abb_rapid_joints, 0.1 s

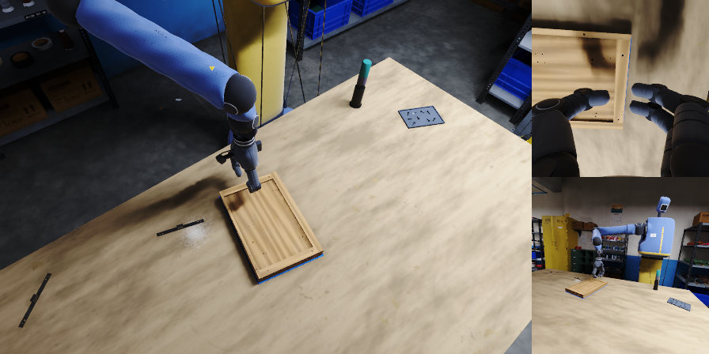R joints 59 77 -79 109 -73 -13 -48, 561 -576 61, 0 0 -100, -97 23 0, 31, tips 0 -28 158, 15 26 161, -15 26 160. Torso joints 786. Base. Camera 1110 -936 954, -47 37 -80, 62 79 1
MoveAbsJ [58.5,77.2,-79.5,108.7,-72.9,-13.1,-47.7], vmax, fine, tool0;
g_MoveTo 30.7;
Set_thumb [0.0,-27.6,158.3];
Set_index [15.2,25.5,160.5];
Set_middle [-15.2,25.7,159.9];
Set_torso [786.5];
Set_base [0.0,0.0,0.0];

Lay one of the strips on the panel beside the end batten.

MoveAbsJ [59.1,77.9,-79.0,108.8,-73.9,-12.4,-49.0], vmax, fine, tool0;
g_MoveTo 27.8;
Set_thumb [0.0,-25.7,158.3];
Set_index [15.2,24.5,159.5];
Set_middle [-15.2,24.7,159.9];
Set_base [0.2,-0.2,0.0];
